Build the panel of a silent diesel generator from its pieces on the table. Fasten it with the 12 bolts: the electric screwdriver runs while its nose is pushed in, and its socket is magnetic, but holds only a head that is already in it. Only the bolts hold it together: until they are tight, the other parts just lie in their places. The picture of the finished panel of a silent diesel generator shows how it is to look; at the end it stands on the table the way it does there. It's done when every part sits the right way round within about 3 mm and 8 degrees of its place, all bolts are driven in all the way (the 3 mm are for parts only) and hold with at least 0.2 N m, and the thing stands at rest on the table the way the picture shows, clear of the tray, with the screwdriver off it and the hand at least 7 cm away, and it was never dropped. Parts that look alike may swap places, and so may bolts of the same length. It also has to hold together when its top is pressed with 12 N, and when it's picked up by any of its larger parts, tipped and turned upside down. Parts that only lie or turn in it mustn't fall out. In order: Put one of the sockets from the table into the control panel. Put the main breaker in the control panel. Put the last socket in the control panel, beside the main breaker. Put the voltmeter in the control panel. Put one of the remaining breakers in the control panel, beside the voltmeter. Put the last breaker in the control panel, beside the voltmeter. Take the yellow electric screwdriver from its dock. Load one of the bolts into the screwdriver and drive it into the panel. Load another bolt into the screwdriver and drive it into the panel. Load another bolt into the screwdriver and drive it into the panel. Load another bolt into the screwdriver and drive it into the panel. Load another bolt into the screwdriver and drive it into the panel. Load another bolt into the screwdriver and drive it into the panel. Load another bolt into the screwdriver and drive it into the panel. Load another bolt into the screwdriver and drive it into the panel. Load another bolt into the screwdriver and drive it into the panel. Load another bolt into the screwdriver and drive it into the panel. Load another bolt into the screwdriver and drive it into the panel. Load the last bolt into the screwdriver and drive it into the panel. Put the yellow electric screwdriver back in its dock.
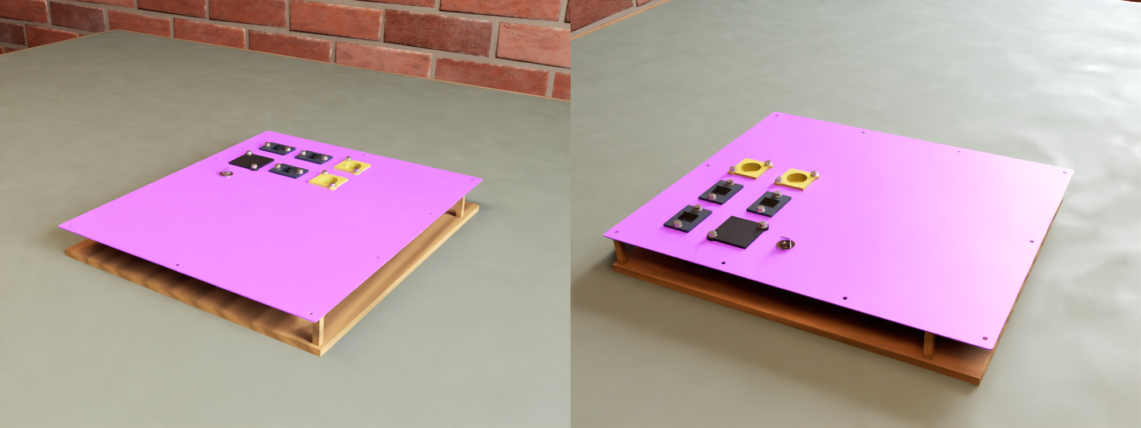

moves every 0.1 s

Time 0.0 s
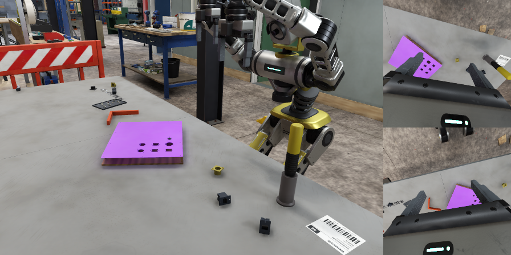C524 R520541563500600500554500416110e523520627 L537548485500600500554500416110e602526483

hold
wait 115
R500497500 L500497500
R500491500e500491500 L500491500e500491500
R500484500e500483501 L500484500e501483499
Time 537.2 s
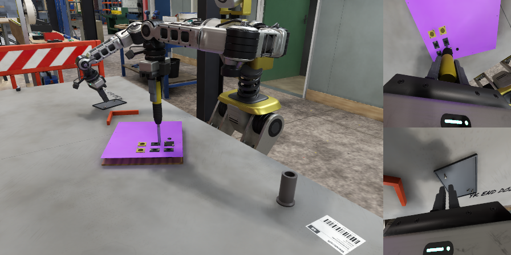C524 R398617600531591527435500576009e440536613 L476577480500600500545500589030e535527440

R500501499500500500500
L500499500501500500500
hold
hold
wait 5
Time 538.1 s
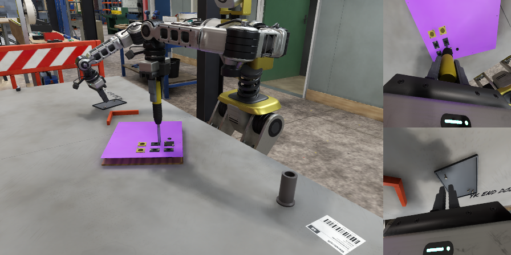C524 R398617600531591527435500576009e440537612 L476578480500600500545500589030e535527440

hold
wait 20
R500501500500500500505
R499502500 L500502501
R498504499 L500505501
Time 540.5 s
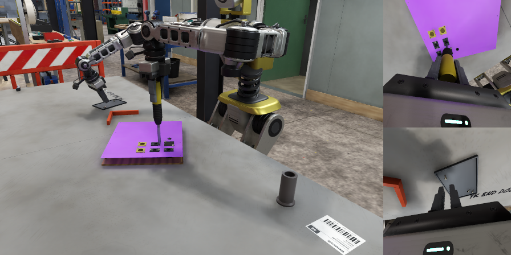C524 R398618600531591527435500576014e440537612 L476578480500600500545500589030e535527440

R497508498500500500497e500511496 L500506500
R497512498 L500506500
R497513498500501500500 L500505500
R497511498
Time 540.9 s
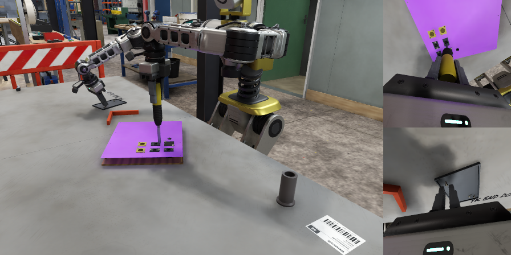C524 R397622599531591526435500576011e440542609 L476579480500600500545500589030e535528440

R498508499
R499505499
hold
R499500500500500500489
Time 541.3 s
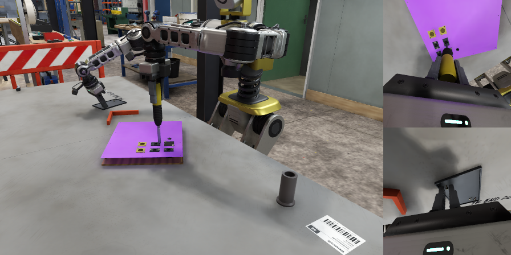C524 R396624599531591526436500577009e440543608 L476579480500600500545500589030e535528440

L500505501
hold
hold
hold
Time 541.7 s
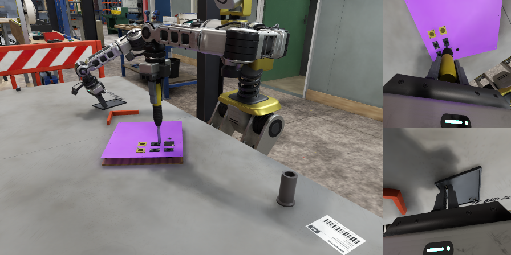C524 R396624599531591526436500577006e440544607 L476579480500600499545500589030e535528440

hold
hold
R500498500
R500496501500501500500 L500505500
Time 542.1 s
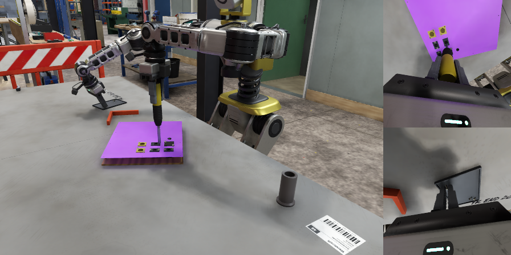C524 R396624599531591526436500577006e440543608 L476579480500600499545500589030e535528440

R501495503500508501500
R502494506499516501500
R503495511499527501500
R504497516499537501500
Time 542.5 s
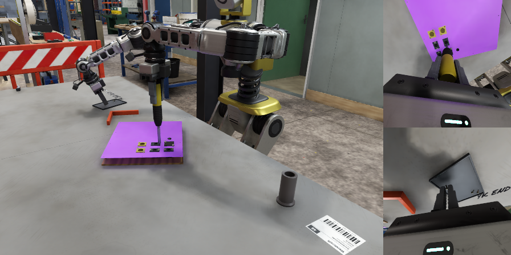C524 R397621602536592515461500592006e441542612 L476579480500600500545500589030e535529440

R505500517500539500500
R504502515500535498500
R503505510500525498500
R502506506500514499500
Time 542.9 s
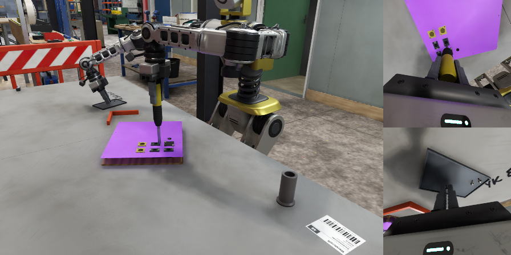C524 R399622608541591498505500600006e442545618 L476579480500600500545500589030e535529440

R501505503500506499500
R500504501
hold
R500501500500500500514
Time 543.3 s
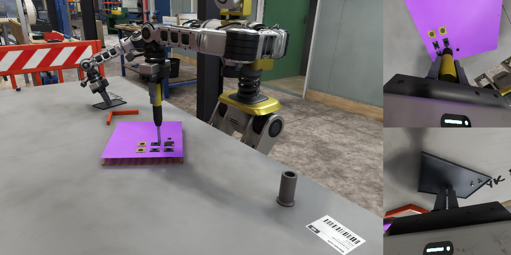C524 R399624608541591496508500600006e443546618 L476579480500600500545500589030e535529440

R500500500500500500505
L500504500
hold
hold
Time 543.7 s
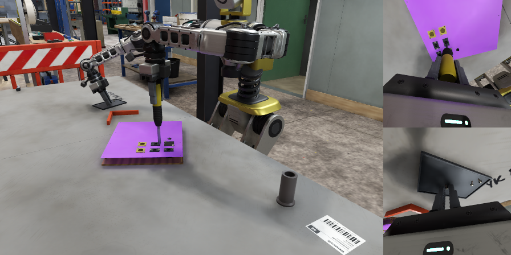C524 R399624608541591496508500600011e443546618 L476579480500600500545500589030e535529440

R499499500 L500505500
R499497500
R500496500
R500495500
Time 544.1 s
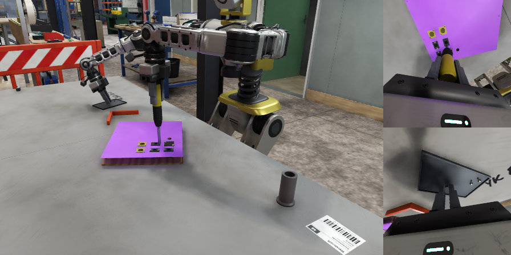C524 R399623608541591496508500600011e443545618 L476580480500600500545500589030e535529440

R500495500
R499495500
hold
hold
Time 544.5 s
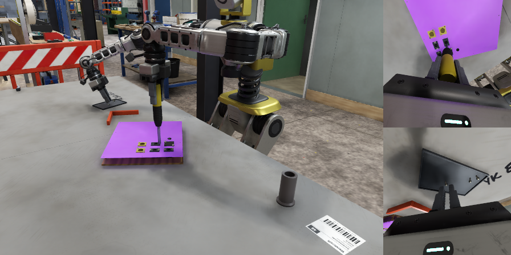C524 R399621609541591496508500600011e443544619 L476580480500600500545500589030e535529440

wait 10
R500500500
hold
hold
hold
hold
hold
hold
hold
R500500500500499501503
R500500500498495501500 L500501501
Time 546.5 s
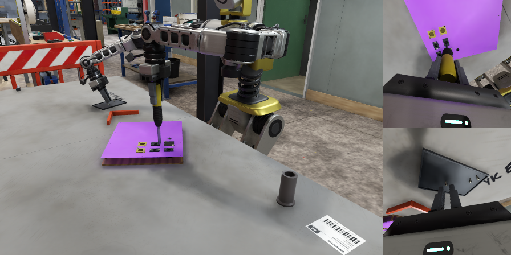C524 R399621609540591496507501600014e443544620 L476580480500600500545500589030e535529440

R500500500496490502496 L500497501
R499500499493481504500 L500494501
R498500500490473506500 L500492501
R499500500487466508500 L501489501
